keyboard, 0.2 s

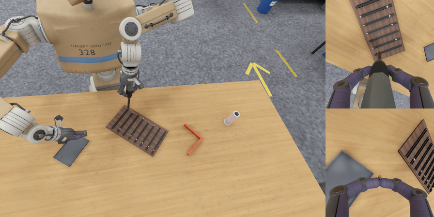R -297 811 277, 41 87 27, 87 -46 18, 0, tips 0 -7 129, 0 6 130. L -80 647 443, -8 100 -5, -73 -9 -68, 23, tips 0 19 145, 0 -21 146. Base. Camera 1637, 11 86 49, 99 -12 0

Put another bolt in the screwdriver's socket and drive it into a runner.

R> d19 r3 w21 i9 e11 l5 L> a37 r3 w8 i2 q2 l3 x15
